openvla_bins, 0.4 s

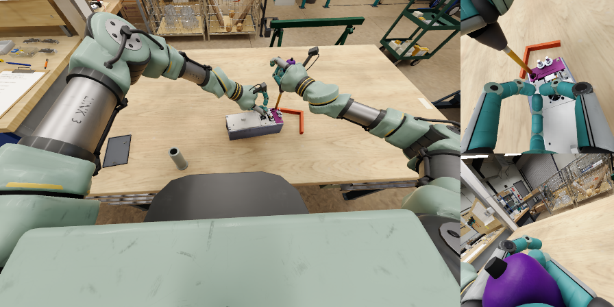R 157 -336 577, -54 -71 44, 40 24 88, 9, tips 0 0 138, -14 -8 56, 18 -12 85. L 147 -195 645, 79 16 59, 24 81 -54, 8, tips 0 12 132, 10 -6 133, -10 -6 132. Base. Camera 571, 0 -49 -87

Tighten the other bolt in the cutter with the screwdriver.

128 128 128 128 128 128 0 128 128 128 128 128 128 128 128 128 128 128 128 128 128 128 14 128 128 128 128 128 128 128 128 128 128 128 128
